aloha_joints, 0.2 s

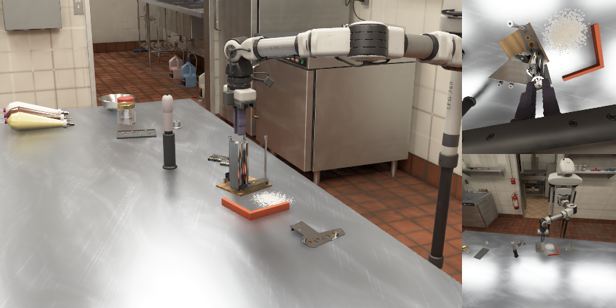R joints -17 99 101 79 79 82 -65, 798 -221 186, 0 0 -100, -8 100 0, 12. Torso joints 681. Base. Camera 1420 1350 648, -34 -89 -30, -93 36 -1
[-0.298, 1.736, 1.755, 1.378, 1.371, 1.428, -1.134, 0.11, 0.681, 0.000, 0.000, 0.000]

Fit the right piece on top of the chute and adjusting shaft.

[-0.290, 1.719, 1.768, 1.368, 1.385, 1.411, -1.133, 0.11, 0.681, 0.000, 0.000, 0.000]
